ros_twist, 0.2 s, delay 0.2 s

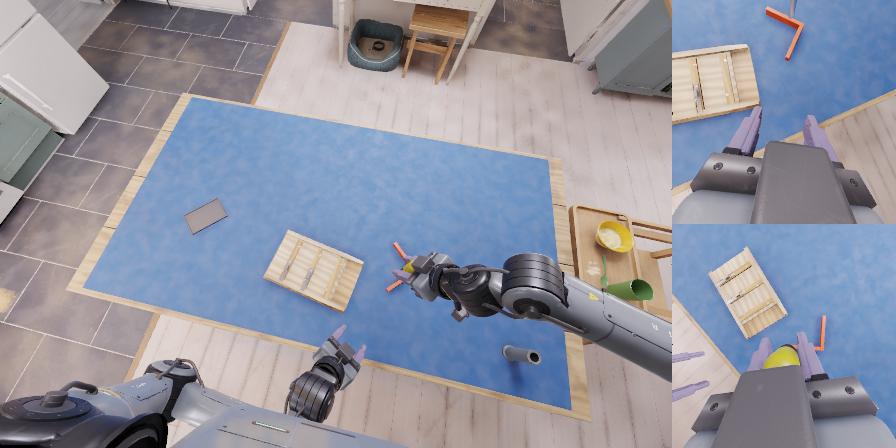R 374 -129 303, 28 42 -87, 84 -54 1, 37. L 179 -36 203, 49 -30 -82, -54 -84 -1, 60. Base. Camera 215 12 932, 35 8 -93, 21 -98 0

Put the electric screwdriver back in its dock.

right_twist: {linear: {x: 0.000, y: 0.000, z: 0.000}, angular: {x: 0.00, y: 0.00, z: 0.00}}
right_gripper: {position: 0.000}
left_twist: {linear: {x: 0.000, y: 0.000, z: 0.000}, angular: {x: 0.00, y: 0.00, z: 0.00}}
left_gripper: {position: 0.060}
cmd_vel: {linear: {x: -0.098, y: -0.299}, angular: {z: 0.00}}
